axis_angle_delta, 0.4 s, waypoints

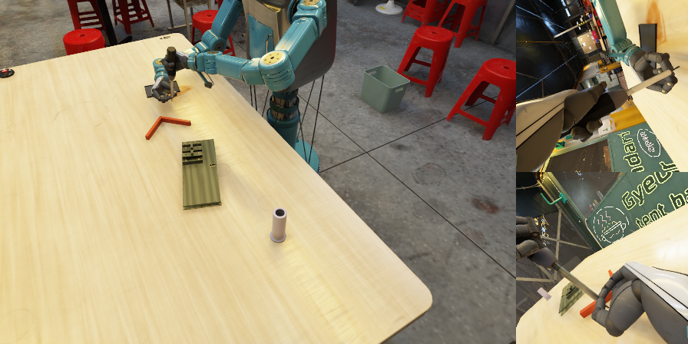R 544 -20 62, -34 92 -19, 94 33 -4, 0, tips 18 38 106, 19 51 107, 6 45 62. L 584 14 219, 94 -18 -30, 12 97 -22, 0, tips 67 -96 78, 21 -31 71, 5 -29 60. Base. Camera 839 1181 833, -36 -61 -71, -87 50 1

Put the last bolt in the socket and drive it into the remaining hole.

right position: -0.1 0.1 0.1; gripper: 0.1; thumb: 0.1 0.3 -0.2; index: 0.1 -0.4 -0.3; middle: 0.0 0.0 0.0
left position: -0.1 0.1 0.3; rotation: -0.74 0.39 0.55 0.2; thumb: -0.2 0.0 0.2; index: 0.0 0.0 -0.7; middle: 0.0 -0.5 -0.2
base: 0.0 0.0 0.0
